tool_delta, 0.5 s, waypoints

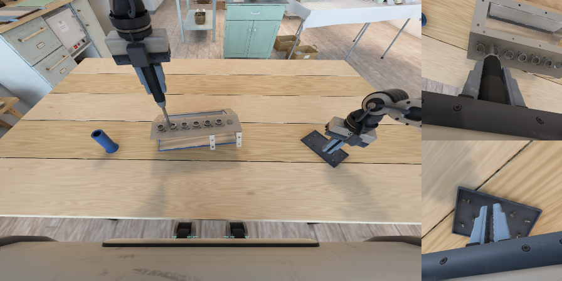R 433 450 276, -3 100 -5, -88 0 47, 7. L -145 229 331, 0 100 1, 99 0 13, 28. Base. Head 0 55. Camera 488, 0 82 57, 100 0 0

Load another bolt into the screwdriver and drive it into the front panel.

R500500500500500500501 L500500502500499501472 B500500500
